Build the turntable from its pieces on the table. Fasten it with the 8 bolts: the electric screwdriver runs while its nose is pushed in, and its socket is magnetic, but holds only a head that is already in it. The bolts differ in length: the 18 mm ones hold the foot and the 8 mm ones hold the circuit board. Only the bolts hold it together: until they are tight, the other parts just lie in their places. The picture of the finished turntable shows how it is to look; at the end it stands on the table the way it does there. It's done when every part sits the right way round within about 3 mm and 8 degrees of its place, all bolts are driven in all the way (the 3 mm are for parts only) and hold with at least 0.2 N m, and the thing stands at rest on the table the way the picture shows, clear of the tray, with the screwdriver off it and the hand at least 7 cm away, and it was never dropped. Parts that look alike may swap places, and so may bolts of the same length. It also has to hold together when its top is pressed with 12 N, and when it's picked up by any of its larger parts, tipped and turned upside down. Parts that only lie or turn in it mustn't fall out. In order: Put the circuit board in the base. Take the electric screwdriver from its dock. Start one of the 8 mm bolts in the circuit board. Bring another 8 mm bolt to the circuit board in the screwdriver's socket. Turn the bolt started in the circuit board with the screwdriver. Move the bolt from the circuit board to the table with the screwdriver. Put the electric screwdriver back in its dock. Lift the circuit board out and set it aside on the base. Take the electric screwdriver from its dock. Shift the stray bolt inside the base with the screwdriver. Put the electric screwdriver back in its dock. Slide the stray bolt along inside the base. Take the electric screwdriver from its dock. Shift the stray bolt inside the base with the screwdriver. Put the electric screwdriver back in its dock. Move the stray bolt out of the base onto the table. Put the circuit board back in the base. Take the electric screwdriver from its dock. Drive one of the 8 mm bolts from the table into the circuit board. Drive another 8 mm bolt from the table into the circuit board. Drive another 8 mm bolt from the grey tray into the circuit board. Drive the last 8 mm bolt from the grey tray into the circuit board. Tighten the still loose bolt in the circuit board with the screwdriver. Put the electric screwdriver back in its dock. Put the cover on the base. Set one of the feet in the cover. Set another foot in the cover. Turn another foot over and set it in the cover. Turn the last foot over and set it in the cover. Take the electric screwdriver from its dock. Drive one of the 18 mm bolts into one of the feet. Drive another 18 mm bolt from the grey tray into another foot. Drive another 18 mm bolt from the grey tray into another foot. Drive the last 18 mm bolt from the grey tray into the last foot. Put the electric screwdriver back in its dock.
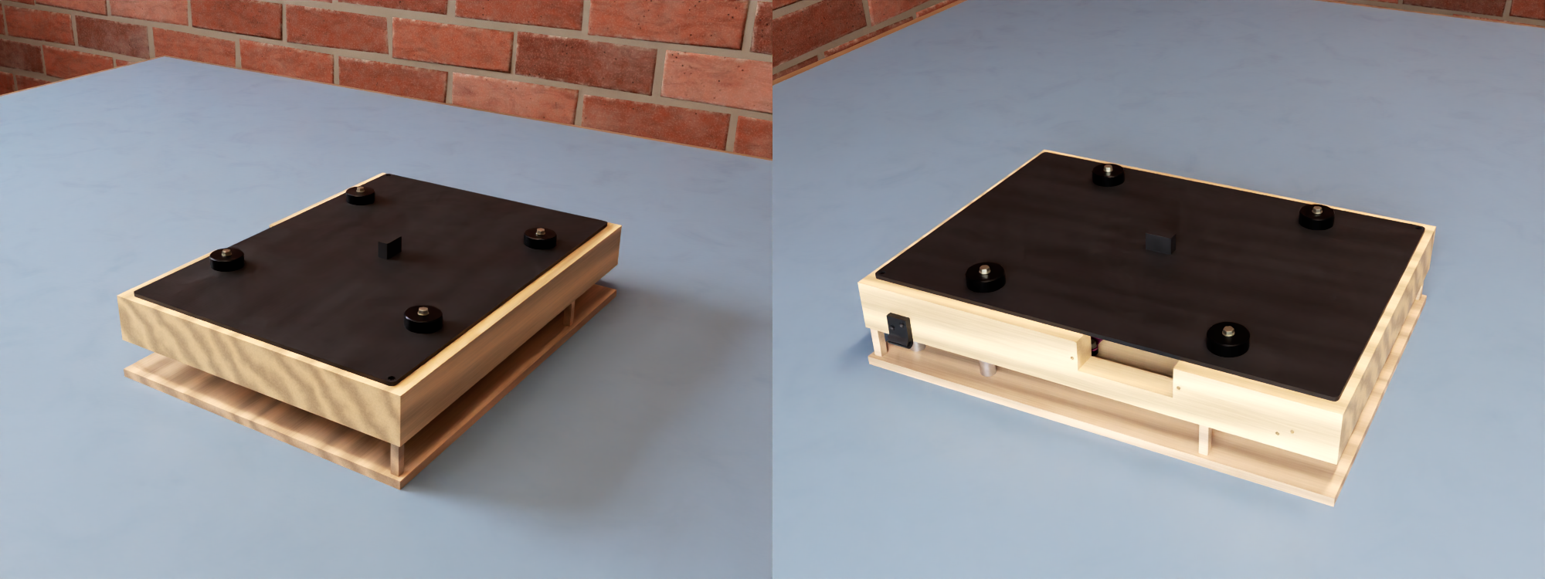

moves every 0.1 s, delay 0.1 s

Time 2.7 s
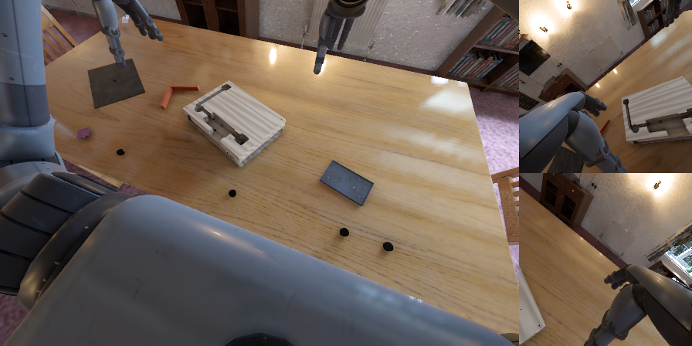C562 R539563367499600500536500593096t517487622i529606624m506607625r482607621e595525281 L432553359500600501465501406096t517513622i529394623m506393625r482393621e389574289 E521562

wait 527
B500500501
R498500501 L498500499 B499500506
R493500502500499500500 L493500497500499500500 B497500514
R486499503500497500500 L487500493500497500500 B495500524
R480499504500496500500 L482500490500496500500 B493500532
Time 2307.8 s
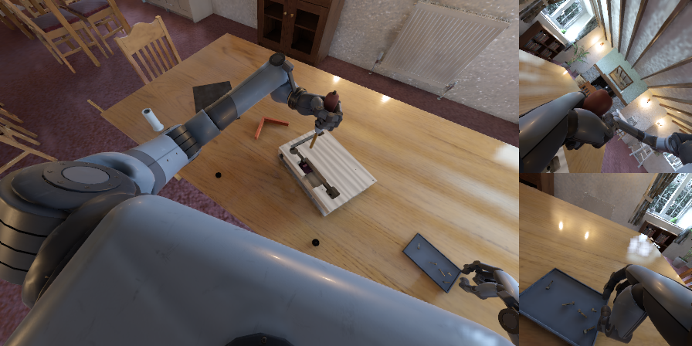C562 R653653243484597518583503556002t517533608i525559609m506544575r487540567e583576156 L546584327508499400400500492000t538441605i524463570m506464570r488468564e448592317 E521562

Li499493487m502492489r501490491
Li499493487m502492489r501490491
Li499493487m502492488r501490491
Li499493486m502492488r501490491
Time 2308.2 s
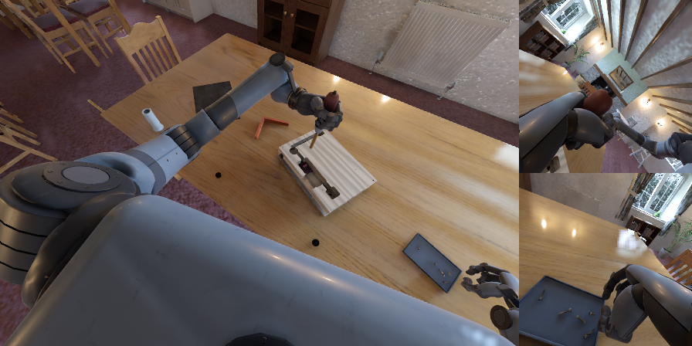C562 R653652243486597519586503550002t517533608i525559609m506544575r487540567e581578156 L546584327508499400400500492000t538441605i524463570m506464570r488468564e448592317 E521562

Li499493486m502492488r501490490
Li499492487m502492488r501490490
Li499492487m502492489r501490490
Li499492487m502492489r501490491
Li499493487m502492489r501490491
Li499493487m502492488r501490491
Li499493487m502492488r501490491
Li499492487m502492488r501490491
Li499492487m502492488r501490491
Li499493487m502492488r501490490
Li499493486m502492488r501490490
Li499493486m502492488r501490490
Li499492487m502492489r501490491
Li499492487m502492489r501490491
Li499492487m502492489r501490491
Li499493487m502492488r501490491
Li499493486m502492488r501490491
Li499493486m502492488r501490490
Li499492487m502492489r501490490
Li499492487m502492489r501490490
Li499492487m502492489r501490491
Li499493487m502492488r501490491
Li499493487m502492488r501490491
Li499493486m502492488r501490491
Li499492486m502492488r501490491
Li499492487m502492489r501490490
Li499492487m502492489r501490490
Li499493487m502492488r501490490
Li499493487m502492488r501490491
Li499493487m502492488r501490491
Li499492487m502492489r501490491
Li499492487m502492489r501490491
Li499493486m502492488r501490491
Li499493486m502492488r501490490
Li499493487m502492488r501490490
Li499492487m502492488r501490490
Li499492487m502492489r501490491
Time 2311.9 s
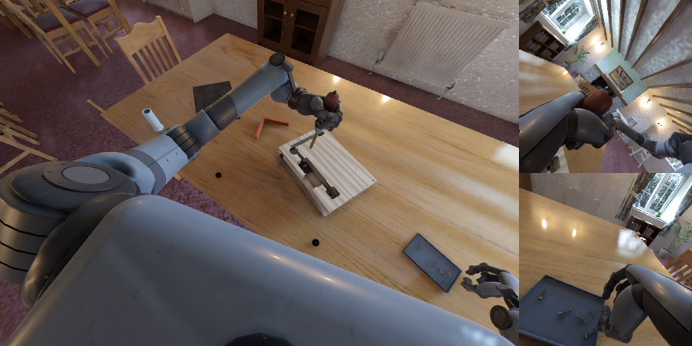C562 R653652243486597519586503550002t517533608i525559609m506544575r487540567e581578156 L546584327508499400400500492000t538441605i524463570m506464570r488468564e448592317 E521562

Li499493487m502492489r501490491
Li499493487m502492489r501490491
Li499493486m502492488r501490491
Li499493486m502492488r501490491
Li499492487m502492488r501490490
Li499492487m502492488r501490490
Li499492487m502492488r501490490
Li499493487m502492489r501490491
Li499493487m502492489r501490491
Li499493487m502492489r501490491
Li499492486m502492488r501490491
Li499492486m502492488r501490491
Li499493487m502492488r501490491
Li499493487m502492488r501490490
Li499492487m502492488r501490490
Li499492487m502492488r501490490
Li499492487m502492489r501490491
Li499493487m502492489r501490491
Li499493487m502492489r501490491
Li499493486m502492488r501490491
Li499492486m502492488r501490491
Li499492487m502492488r501490491
Li499492487m502492489r501490490
Li499493487m502492488r501490490
Li499493487m502492488r501490490
Li499493487m502492488r501490491
Li499492487m502492489r501490491
Li499492487m502492489r501490491
Li499493487m502492488r501490491
Li499493486m502492488r501490491
Li499493486m502492488r501490490
Li499492487m502492489r501490490
Li499492487m502492489r501490490
Li499492487m502492489r501490491
Li499493487m502492488r501490491
Li499493487m502492488r501490491
Li499493486m502492488r501490491
Li499492486m502492489r501490491
Li499492487m502492489r501490491
Li499492487m502492488r501490490
Li499493487m502492488r501490490
Li499493487m502492488r501490490
Li499492487m502492489r501490491
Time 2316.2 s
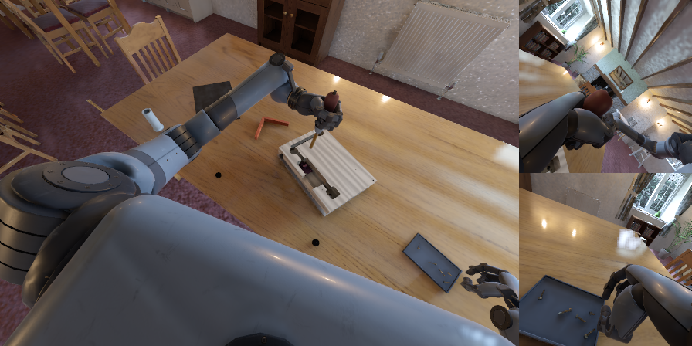C562 R653652243486597519586503550002t517533608i525559609m506544575r487540567e581578156 L546584327508499400400500492000t538441605i524463570m506464570r488468564e448592317 E521562

Li499492487m502492489r501490491
Li499493487m502492488r501490491
Li499493487m502492488r501490491
Li499493486m502492488r501490491
Li499492486m502492488r501490491
Li499492487m502492488r501490490
Li499492487m502492489r501490490
Li499493487m502492489r501490490
Li499493487m502492489r501490491
Li499493487m502492488r501490491
Li499492486m502492488r501490491
Li499492486m502492488r501490491
Li499493487m502492489r501490491
Li499493487m502492489r501490491
Li499493487m502492488r501490490
Li499492486m502492488r501490490
Li499492486m502492488r501490490
Li499492487m502492489r501490491
Li499492487m502492489r501490491
Li499493487m502492489r501490491
Li499493487m502492488r501490491
Li499493486m502492488r501490491
Li499492486m502492488r501490490
Li499492487m502492488r501490490
Li499492487m502492488r501490490
Li499493487m502492489r501490491
Li499493487m502492489r501490491
Li499492487m502492489r501490491
Li499492487m502492488r501490491
Li499493486m502492488r501490491
Li499493486m502492488r501490491
Li499493487m502492488r501490490
Li499492487m502492488r501490490
Li499492487m502492489r501490490
Li499492487m502492489r501490491
Li499493487m502492489r501490491
Li499493487m502492488r501490491
Li499493486m502492488r501490491
Li499492486m502492488r501490491
Li499492487m502492489r501490491
Li499492487m502492489r501490490
Li499493487m502492488r501490490
Li499493487m502492488r501490490
Li499492487m502492488r501490491
Li499492487m502492489r501490491
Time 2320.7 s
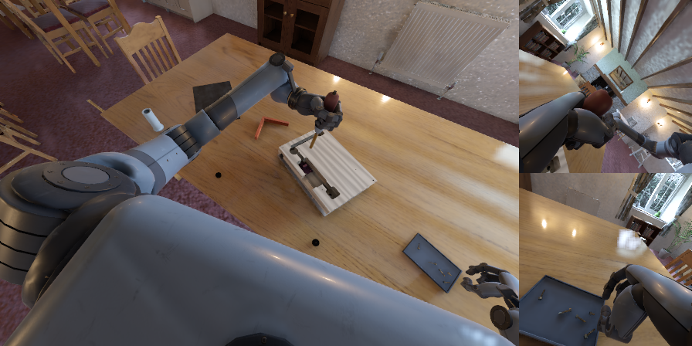C562 R653652243486597519586503550002t517533608i525559609m506544575r487540567e581578156 L546584327508499400400500492000t538441605i524463570m506464570r488468564e448592317 E521562

R500500500500501500500t500499500i500502500 Li499492487m502492489r501490491
R498503500499505501500 Li499493487m502492488r501490491
R496507500499509502500 Li499493486m502492488r501490491
R494512501499515502500 Li499493486m502492488r501490491
R493515501498518502500 Li499492487m502492488r501490490
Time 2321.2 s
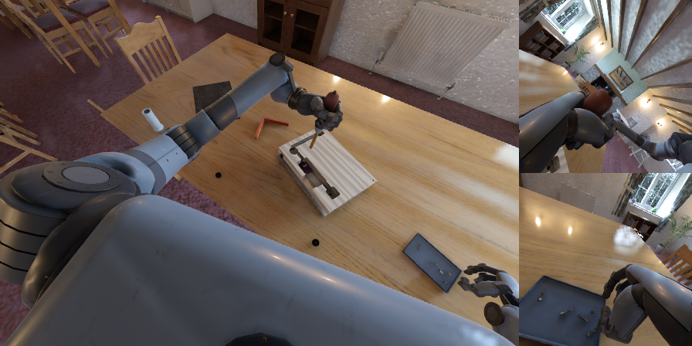C562 R652654243486597520591505541003t517532608i525561609m506544575r487540567e576586159 L546584327508499400400500492000t538441605i524463570m506464570r488468564e448592317 E521562

R495515500499515501500 Li499492487m502492488r501490490
R498513500499509500500 Li499492487m502492489r501490490
R498509500 Li499493487m502492489r501490491
R499506500 Li499493487m502492489r501490491
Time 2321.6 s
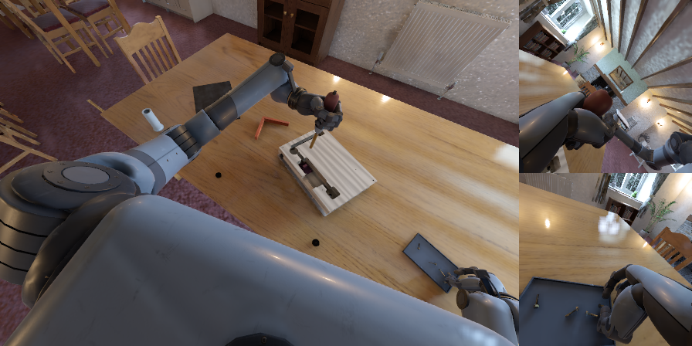C562 R650660243488597520597507523004t517532608i525561609m506544575r487540567e571594163 L546584327508499400400500492000t538441605i524463570m506464570r488468564e448592317 E521562

R500504500500500500500 Li499492487m502492488r501490491
R500502500 Li499492487m502492488r501490491
Li499493487m502492488r501490491
Li499493487m502492489r501490491
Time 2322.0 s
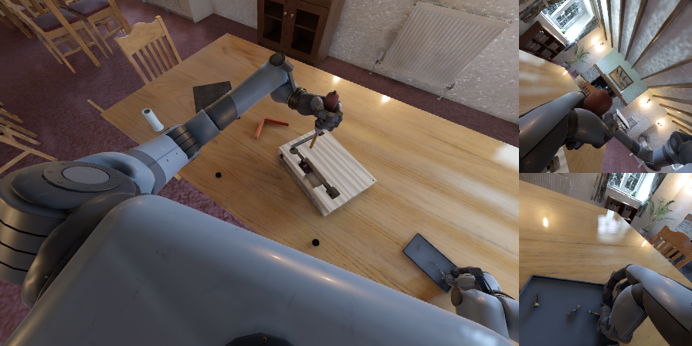C562 R650661243488597520597507523003t517532608i525560609m506544575r487540567e571594163 L546584327508499400400500492000t538441605i524463570m506464570r488468564e448592317 E521562

Li499493486m502492489r501490490
Li499492486m502492488r501490490
Rt501500500 Li499492487m502492488r501490490
Li499492487m502492488r501490491
Ri500500501 Li499492487m502492489r501490491
Li499493487m502492489r501490491
Li499493487m502492488r501490491
Rt500503500i500497500 Li499493486m502492488r501490491
Rt499505500i499495500 Li499492486m502492488r501490491
R499502500 Li499492487m502492489r501490490
R499499500t500503500i500496500 Li499492487m502492489r501490490
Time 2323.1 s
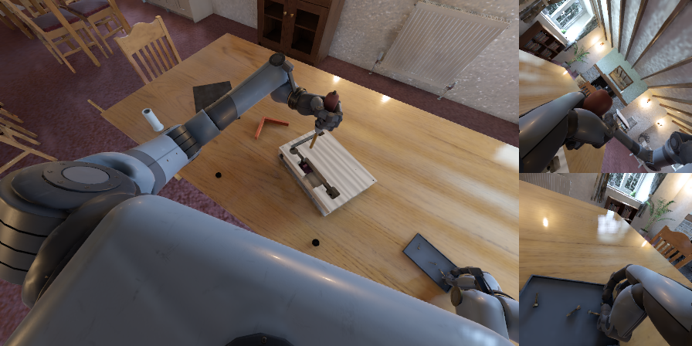C562 R650661243488597520597507523000t517536607i525556608m506544575r487540567e571594163 L546584327508499400400500492000t538441605i524463570m506464570r488468564e448592317 E521562

Rt500503500i500496500 Li499493487m502492488r501490490
Rt500503500i500496500 Li499493487m502492488r501490491
R500502500t500503500i500497500 Li499492487m502492489r501490491
R500500499t500504500 Li499492487m502492489r501490491
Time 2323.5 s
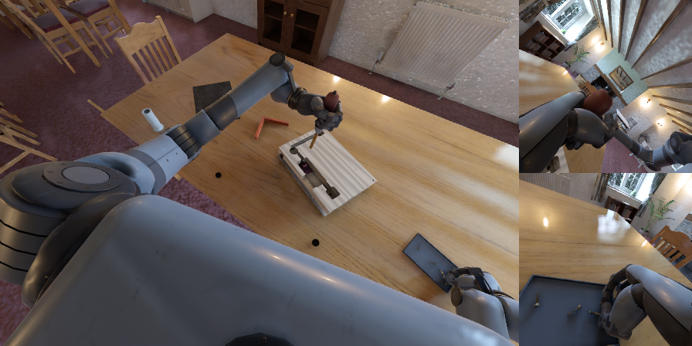C562 R650661243488597520597507523000t517539607i524552609m506544575r487540567e571594163 L546584327508499400400500492000t538441605i524463570m506464570r488468564e448592317 E521562

R499499499t500501499i500499499r500500499 Li499493487m502492488r501490491
R500497499t501501499i500497498m500500497r500500497 Li499493486m502492488r501490491
R500495499 Li499493486m502492488r501490491
R500496500t501502499i500496498m500500497r500500497 Li499492487m502492489r501490490
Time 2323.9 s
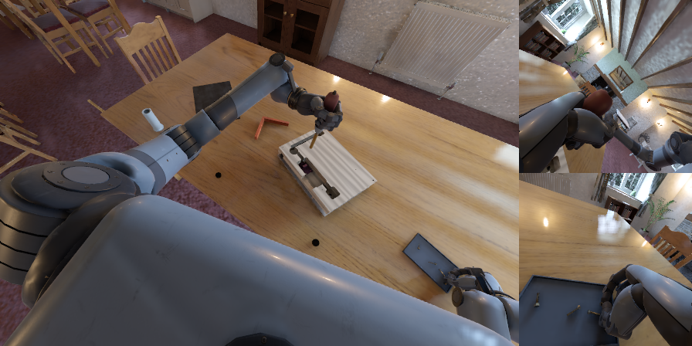C562 R650660243488597520597507523000t517540607i524552609m506544572r487540564e570593163 L546584327508499400400500492000t538441605i524463570m506464570r488468564e447592317 E521562

Rm500500497r500500497 Li499492487m502492489r501490490
Rm500500497r500500497 Li499492487m502492488r501490490
Rm500500497r500501498 Li499493487m502492488r501490491
Rm500500497r500501498 Li499493487m502492488r501490491
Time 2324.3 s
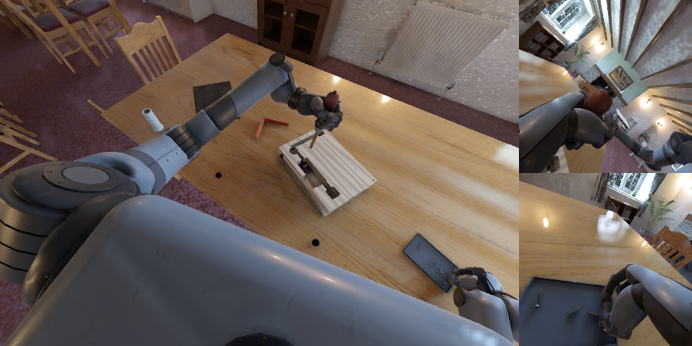C562 R650660243488597520597507523000t517540607i524551609m506544569r487540561e571593163 L546584327508499400400500492000t538441605i524463570m506464570r488468564e448592317 E521562

Li499492487m502492489r501490491
Rr500501499 Li499492487m502492489r501490491
Li499492487m502492488r501490491
Li499493487m502492488r501490491
Li499493486m502492488r501490490
Li499493486m502492488r501490490
Li499492487m502492488r501490490
Li499492487m502492489r501490491
Li499492487m502492489r501490491
Li499492487m502492489r501490491
Li499493487m502492489r501490491
Li499493487m502492488r501490491
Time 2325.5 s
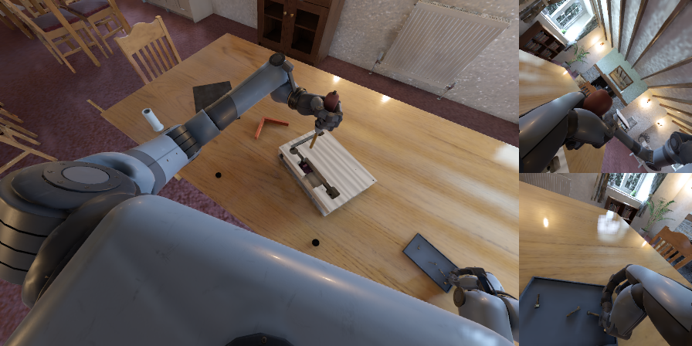C562 R650660243488597520597507523000t517540607i524551609m506544567r487542560e571593163 L546584327508499400400500492000t538441605i524463570m506464570r488468564e448592317 E521562

Li499493487m502492488r501490491
Li499492487m502492488r501490491
Li499492487m502492488r501490490
Li499493487m502492488r501490490
Li499493487m502492488r501490490
Li499492487m502492489r501490491
Li499492487m502492489r501490491
Li499492487m502492489r501490491
Li499493486m502492488r501490491
Rt501502500 Li499493486m502492488r501490491
Li499492487m502492488r501490491
Li499492487m502492489r501490491
Li499492487m502492489r501490490
Li499493487m502492488r501490490
Li499493486m502492488r501490490
Li499492486m502492488r501490491
Li499492487m502492489r501490491
Li499492487m502492489r501490491
Li499492487m502492489r501490491
Li499493487m502492488r501490491
Li499493487m502492488r501490491
R499497499i500496497 Li499493486m502492488r501490490
R499493499 Li499492486m502492488r501490490
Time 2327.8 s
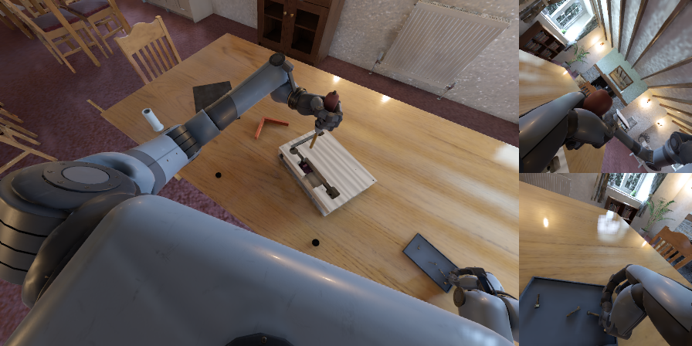C562 R650660243488597520597507523000t517540607i524551609m506544567r487542560e571593163 L546584327508499400400500492000t538441605i524463570m506464570r488468564e448592317 E521562

R498488501501500501500 L501498497i499492487m502492488r501490490
R495484503504500504500 L505496493i499492487m502492489r501490491
R488482507507499507500 L511494485i499492487m502492489r501490491
R480483511512497512500 L518491475i499493487m502492489r501490491
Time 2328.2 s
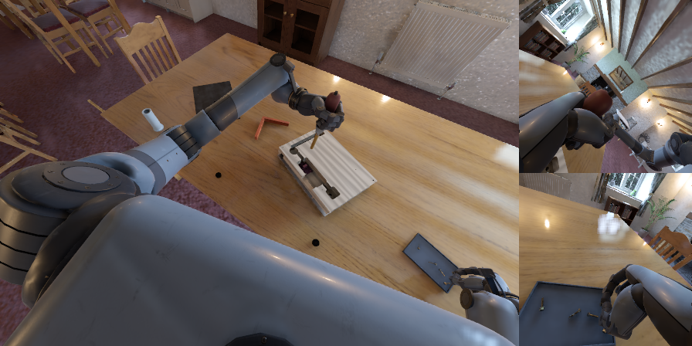C562 R648654244484596524597510523000t517540607i524551609m506544567r487542560e571590160 L548583325508499400400500492000t538441605i524463570m506464570r488468564e448593317 E521562

R474487516516496516500 L523489467i499493487m502492488r501490491
R471491518519496520500 L527488463i499492487m502492488r501490491
R469492521520496522500 L529487463i499492487m502492489r501490491
R466494522520496522500 L529487464i499493487m502492489r501490491e513500500
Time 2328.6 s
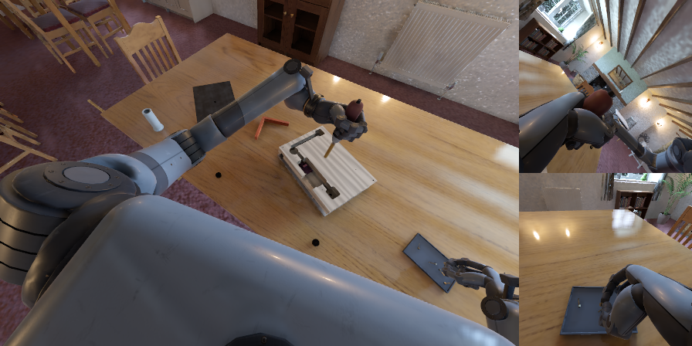C562 R635648252459580545590528533000t517540607i524551609m506544567r487542560e572585157 L559579311508499400400500492000t538441605i524463570m506464570r488468564e453595315 E521562

R464496523520496522500 L530486464i499493487m502492489r501490491
R464496524520496523500 L532485462i499493487m502492488r501490490
R465495525520496523500 L532485462i499492487m502492488r501490490
R465494526519496524500 L532486463i499492487m502492489r501490490
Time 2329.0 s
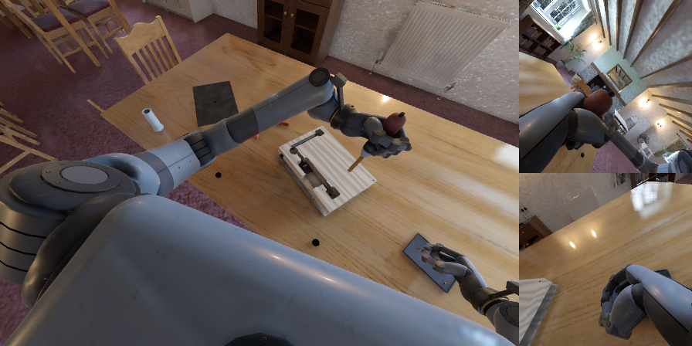C562 R619644264435545561576543549000t517540607i524551609m506544567r487542560e570590159 L572573294508499400400500492000t538441605i524463570m506464570r488468564e461594314 E521562

R465492526519496524500 L531487463i499492487m502492489r501490491e523493500
R465493525519495524500 L529488463i499493487m502492489r501490491
R467494523517496523500 L527488465i499493487m502492489r501490491
R469493522515496522500 L525488466i499493487m502492489r501490491
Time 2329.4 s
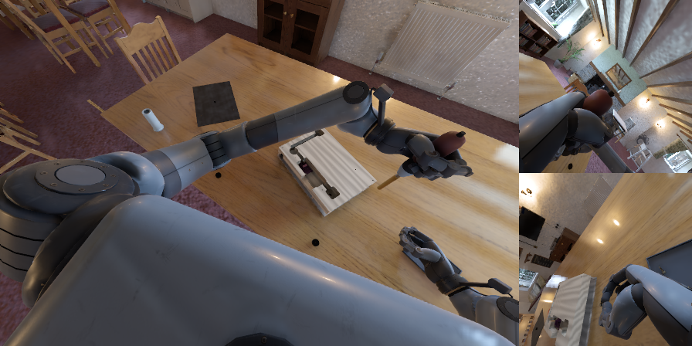C562 R603639275422501563555551567000t517540607i524551609m506544567r487542560e565600168 L586567278508499400400500492000t538441605i524463570m506464570r488468564e472592313 E521562

R474494518513496518500 L521490471i499492487m502492489r501490491
R481497512509498512500 L515493480i499492487m502492489r501490491
R488499507505499507500 L509496489i499493487m502492489r501490491
L503498496i499493487m502492489r501490491
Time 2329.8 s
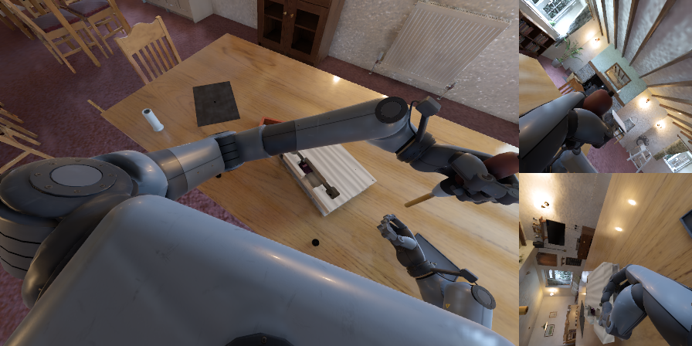C562 R593636281423472558540550577000t517540607i524551609m506544567r487542560e561605174 L594564267508499400400500492000t538441605i524463570m506464570r488468564e479590312 E521562

Li499493487m502492489r501490491
R500500500 Li499493487m502492489r501490491
Li499493487m502492489r501490491
Li499493487m502492489r501490491
Li499493487m502492489r501490491
Li499492487m502492489r501490491
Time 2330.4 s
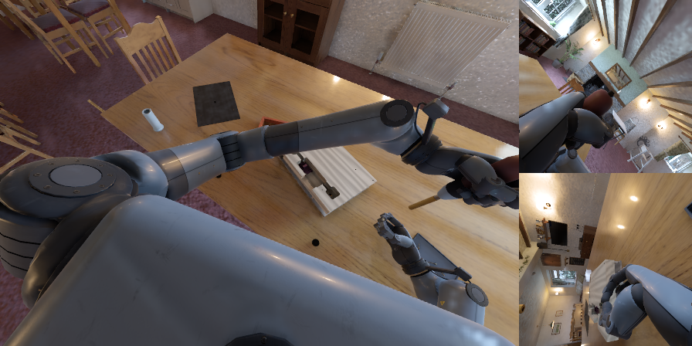C562 R592636282423471557539550578000t517540607i524551609m506544567r487542560e562606174 L594564267508499400400500492000t538441605i524463570m506464570r488468564e479590312 E521562

Li499492487m502492489r501490491
Li499493487m502492489r501490491
Li499493487m502492489r501490491
Li499493487m502492489r501490491
Li499493487m502492489r501490491
Li499492487m502492489r501490491
Li499492487m502492489r501490491
Li499493487m502492489r501490491
Li499493487m502492489r501490490
Li499493487m502492489r501490490
Li499492487m502492489r501490491
Li499492487m502492489r501490491
Li499493487m502492489r501490491
Li499493487m502492489r501490491
Li499493487m502492489r501490491
Li499492487m502492489r501490491
Li499492487m502492489r501490491
Li499493487m502492489r501490491
Li499493487m502492489r501490491
Li499493487m502492489r501490491
Li499492487m502492489r501490491
Li499492487m502492489r501490491
L499500500i499493487m502492489r501490491
R499499500500498501500 L499504499i499493487m502492489r501490491
R499497501499495501500 L500509499i499493487m502492489r501490491
R500494501499492502500 L501516500i499492487m502492489r501490490
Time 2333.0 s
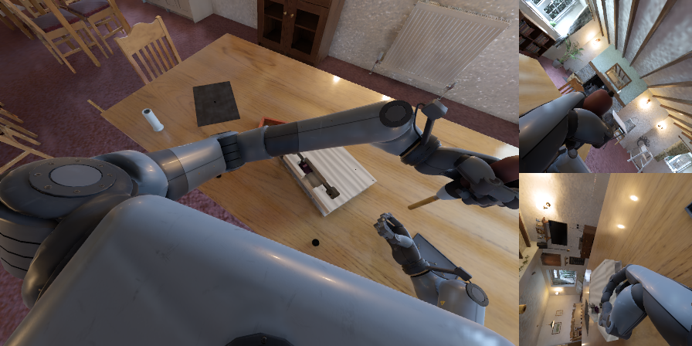C562 R592636282422470555537550578000t517540607i524551609m506544567r487542560e564606174 L594565266508499400400500492000t538441605i524463570m506464570r488468564e479591311 E521562

R500492500499488502500 L501522501i499492487m502492489r501490490
R500490501499485503500 L500525501i499493487m502492489r501490491e497507495
R500489502499484503500 L500524500i499493487m502492489r501490491
R500489502498485503500 L500518500i499493487m502492489r501490491
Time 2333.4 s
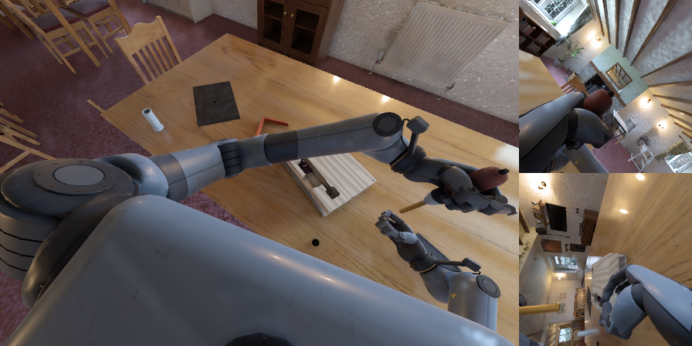C562 R592632282414468540519552583000t517540607i524551609m506544567r487542560e574605178 L595575267508499400400500492000t538441605i524463570m506464570r488468564e477594309 E521562

R500491501498487503500 L499511499i499492487m502492489r501490491
R500494500499491502500 L499504499i499492487m502492489r501490491
R500496500500495501500t500501500 L499500500i499493487m502492489r501490491
R499498500500498500500 Li499493487m502492489r501490491
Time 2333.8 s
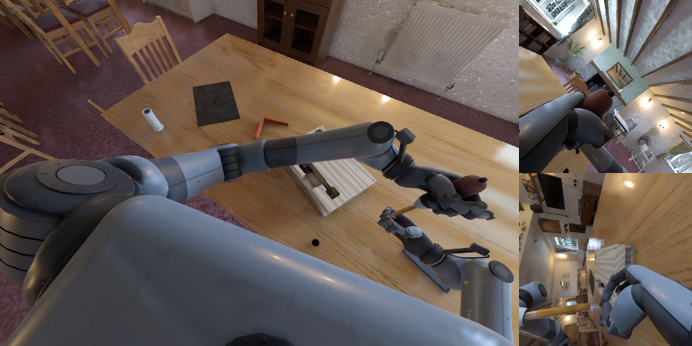C562 R592629282410465526503555584000t517540607i524551609m506544567r487542560e580605181 L595579266508499400400500492000t538441605i524463570m506464570r488468564e477596307 E521562

Li499493487m502492489r501490491
Li499492487m502492489r501490491
Li499492487m502492489r501490491
Li499493487m502492489r501490491
Li499493487m502492489r501490491
Li499493487m502492489r501490491
Li499492487m502492489r501490491
Li499492487m502492489r501490491
Li499493487m502492489r501490491
Li499493487m502492489r501490491
Li499493487m502492489r501490491
Li499492487m502492489r501490491
Li499492487m502492489r501490490
Li499493487m502492489r501490490
Li499493487m502492489r501490491
Li499492487m502492489r501490491
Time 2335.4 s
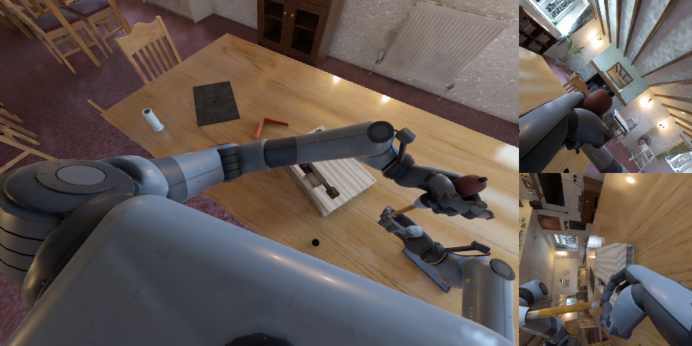C562 R591628282410465525502555584000t517540607i524551609m506544567r487542560e580605181 L594579267508499400400500492000t538441605i524463570m506464569r488468564e477596307 E521562

Li499492487m502492489r501490491
Li499492487m502492489r501490491
Li499493487m502492489r501490491
Li499493487m502492489r501490491
Li499493487m502492489r501490491
Li499492487m502492489r501490491
Li499492487m502492489r501490491
Li499492487m502492489r501490491
Li499493487m502492489r501490491
Li499493487m502492489r501490491
Li499493487m502492489r501490491
Li499492487m502492489r501490491
Li499492487m502492489r501490491
Li499492487m502492489r501490491
Li499493487m502492489r501490491
Li499493487m502492489r501490490
Li499493487m502492489r501490490
Li499492487m502492489r501490491
Li499492487m502492489r501490491
Li499492487m502492489r501490491
Li499493487m502492489r501490491
Li499493487m502492489r501490491
Li499492487m502492489r501490491
Li499492487m502492489r501490491
Li499492487m502492489r501490491
Li499493487m502492489r501490491
Li499493487m502492489r501490491
Rt501502499 Li499492487m502492489r501490491
R500499500 Li499492487m502492489r501490491
R501496500499500497500i499496497 Li499492487m502492489r501490491
R502492500498501495500 Li499493487m502492489r501490491
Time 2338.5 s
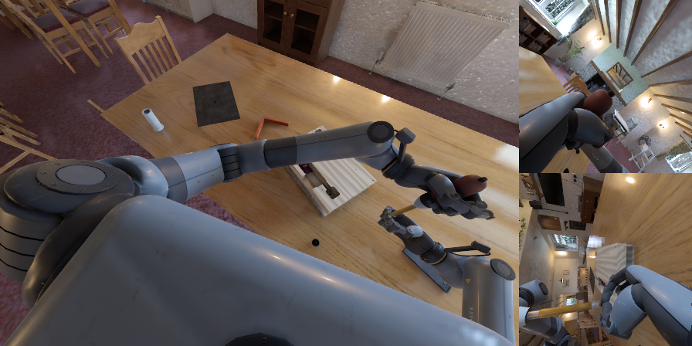C562 R592628282409466525503555584000t517540607i524551609m506544567r487542560e580605181 L594579267508499400400500492000t538441605i524463570m506464570r488468564e477596307 E521562

R501492500499502496500m500500501 Li499493487m502492489r501490491
R500493501500501498500 Li499492487m502492489r501490491
R499494501 Li499492487m502492489r501490491
R499496500r500500501 Li499492487m502492489r501490491
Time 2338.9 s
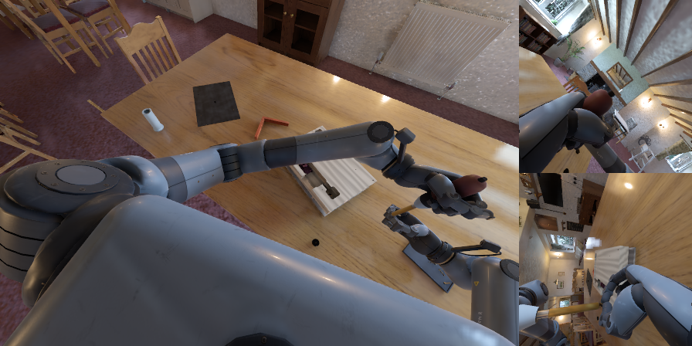C562 R592625282408471527507556583000t517540607i524551609m506544568r487542560e581603179 L595579267508499400400500492000t538441605i524463570m506464570r488468564e477596308 E521562

R499497500 Li499493487m502492489r501490490
R498497500 Li499493487m502492489r501490490
R497499500 Li499492487m502492489r501490491
R497499501 Li499492487m502492489r501490491
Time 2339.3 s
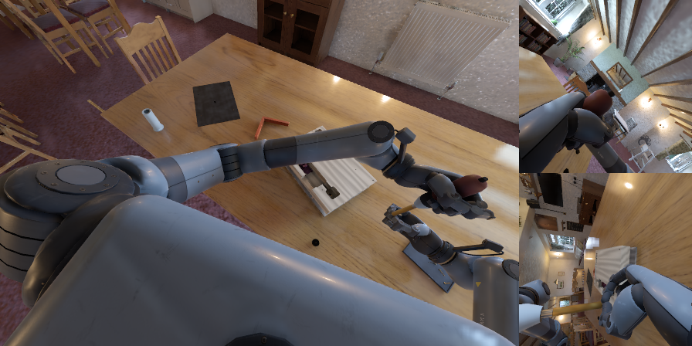C562 R591624282408471527507556583000t517540607i524551609m506544568r487542560e581602178 L594579267508499400400500492000t538441605i524463570m506464569r488468564e477596308 E521562

Li499493487m502492489r501490491
R498499501 Li499493487m502492489r501490491
R499499501499500496500 Li499493487m502492489r501490491
R501498501497500491500 Li499493487m502492489r501490491
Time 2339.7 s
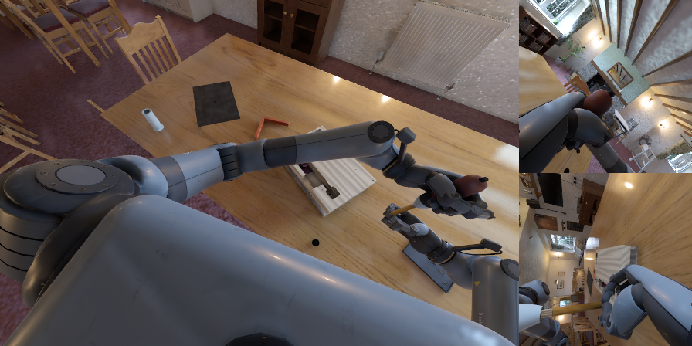C562 R591624282408473527508556582000t517540607i524551609m506544568r487542560e581602178 L594579267509499400400499491000t538441605i524463570m506464569r488468564e477595308 E521562

R501497500497500488500 Li499492487m502492489r501490491
R501497500497500489500 Li499492487m502492489r501490491
R502498500497500490500 Li499493487m502492489r501490491
R502498500498500492500 Li499493487m502492489r501490491
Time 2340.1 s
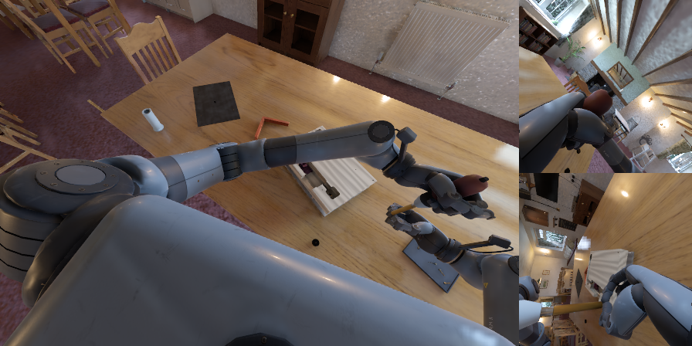C562 R592624283405490528517558579000t517540607i524551609m506544568r487542560e583599175 L595579267509500400400500491000t538441605i524463570m506464569r488468564e477595308 E521562

R501498499499500495500 Li499492487m502492489r501490491
Li499492487m502492489r501490491
R500498500 Li499492487m502492489r501490491
Rt502502500 Li499493487m502492489r501490491
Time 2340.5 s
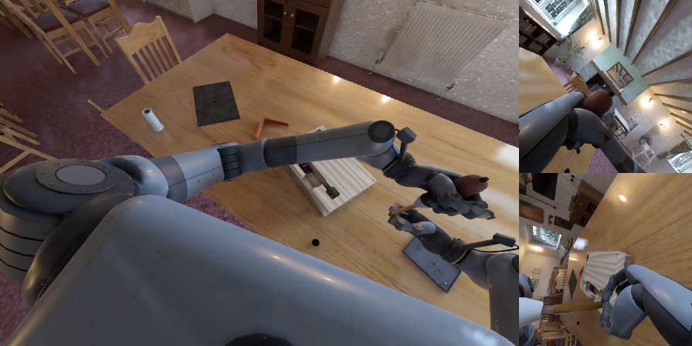C562 R592624282404495528520558579000t517540607i524551609m506544568r487542560e584598174 L595579267508500400400500492000t538441605i524463570m506464569r488468564e477595308 E521562

Li499493487m502492489r501490491
R500499500 Li499492487m502492489r501490491
Ri500495497 Li499492487m502492489r501490491
Li499492487m502492489r501490491
Rm500500499r500500499 Li499493487m502492489r501490491
R499500499i500496497 Li499493487m502492489r501490491
Rt501501500i500497498 Li499492487m502492489r501490491
R499500499m500500501r500499501 Li499492487m502492489r501490491
Rt501500500i500498499m500500502 Li499492487m502492489r501490491
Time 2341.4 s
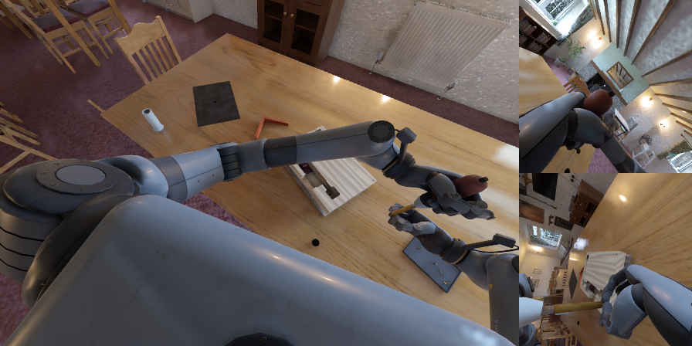C562 R592624282404494528520558579000t517540607i524551609m506544567r487541560e584598174 L594579267508500400400500492000t538441605i524463570m506464570r488468564e477595308 E521562

Rm500500503r500499502 Li499493487m502492489r501490491
Rr500500502 Li499493487m502492489r501490491
R500500500i500499499m500500502r500500502 Li499493487m502492489r501490491
R500501500m500500502r500500502 Li499492487m502492489r501490491
R499503500t501500500 Li499492487m502492489r501490491
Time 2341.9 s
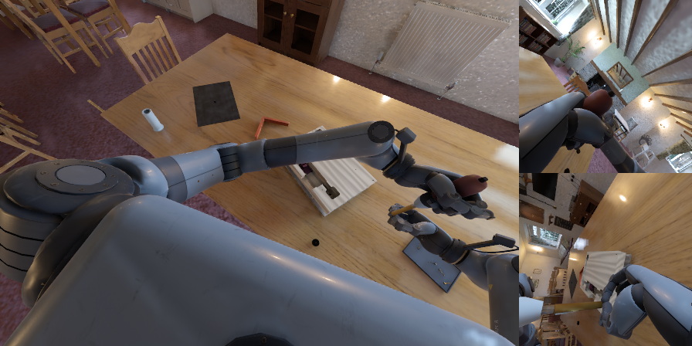C562 R592624282404494528520558579000t517540607i524551609m506544570r487541562e584598174 L595579267508500400400500492000t538441605i524463570m506464570r488468564e477595308 E521562

R499506500r500500501 Li499492487m502492489r501490491
R499508500m500500501r500500501 Li499493487m502492489r501490491
R500509500 Li499493487m502492489r501490491
R502509499 Li499492487m502492489r501490491
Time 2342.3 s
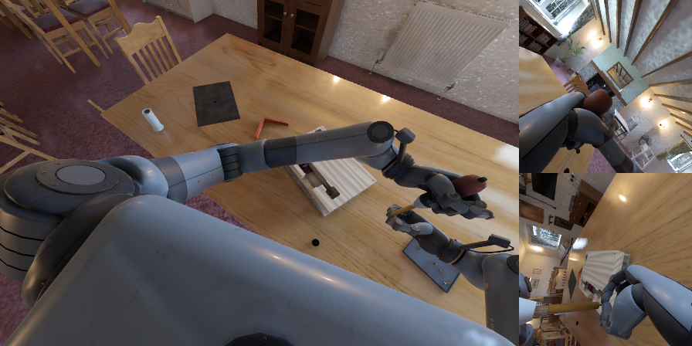C562 R592627282404494528520558579000t518540608i524550608m506544572r487541564e583599175 L595579267508499400400500492000t538441605i524463570m506464570r488468564e477596308 E521562

R506507498 Li499492487m502492489r501490491
R507504497 Li499492487m502492489r501490491
R504502498 Li499493487m502492489r501490491
Li499493487m502492489r501490491
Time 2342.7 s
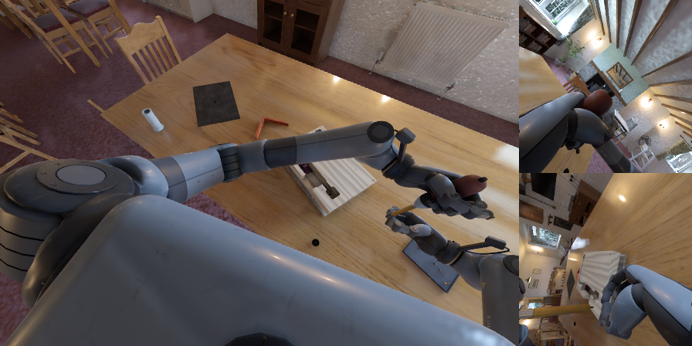C562 R594630281404494528520558579000t518540608i524550608m506544572r487541564e584599176 L594579267508499400400500492000t538441605i524463570m506464570r488468564e477596307 E521562

Li499492487m502492489r501490491
Li499492487m502492489r501490491
Li499492487m502492489r501490491
Li499493487m502492489r501490491
Li499493487m502492489r501490491
Li499492487m502492489r501490491
Li499492487m502492489r501490491
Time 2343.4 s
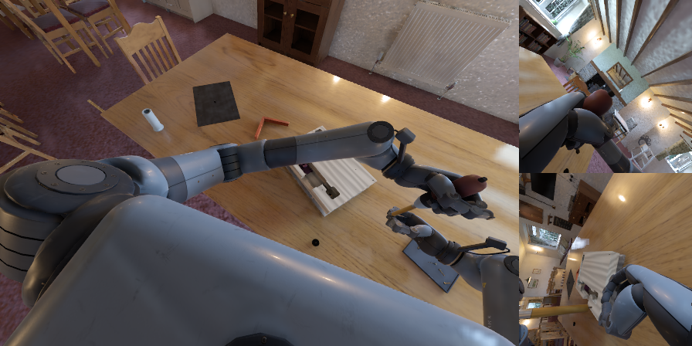C562 R594630281404495528520558579000t518540608i524550608m506544572r487541564e584599176 L594579267508499400400500492000t538441605i524463570m506464570r488468564e477596307 E521562

Li499492487m502492489r501490491
Li499493487m502492489r501490491
Li499493487m502492489r501490491
Li499492487m502492489r501490491
R500499500 Li499492487m502492489r501490491
Li499492487m502492489r501490491
Li499493487m502492489r501490491
Li499493487m502492489r501490491
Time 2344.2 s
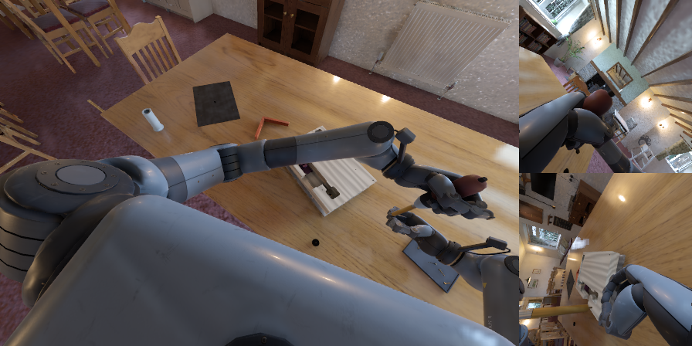C562 R595630281404495528520558579000t518540608i524550608m506544572r487541564e584599176 L594579267508499400400500492000t538441605i524463570m506464570r488468564e477596307 E521562

Li499492487m502492489r501490491
Li499492487m502492489r501490491
Li499492487m502492489r501490491
Li499493487m502492489r501490491
Li499493487m502492489r501490491
Li499492487m502492489r501490491
Li499492487m502492489r501490491
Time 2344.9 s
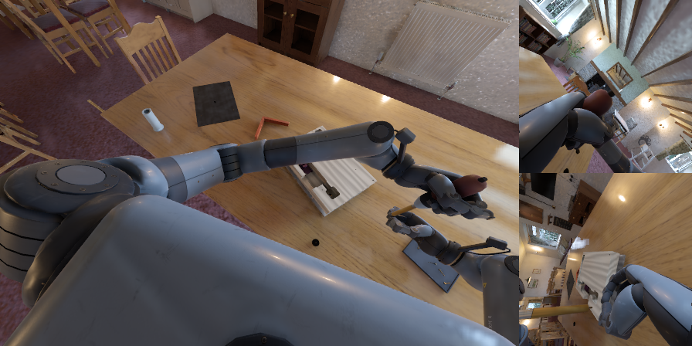C562 R595630281404495528520558579000t518540608i524550608m506544572r487541564e584599176 L594579267508499400400500492000t538441605i524463570m506464570r488468564e477596307 E521562

Li499492487m502492489r501490491
Li499493487m502492489r501490491
Li499493487m502492489r501490491
Li499492487m502492489r501490491
L498500502i499492487m502492489r501490491
L494501506i499492487m502492489r501490491
L488502513i499493487m502492489r501490491
L481504521i499493487m502492489r501490491
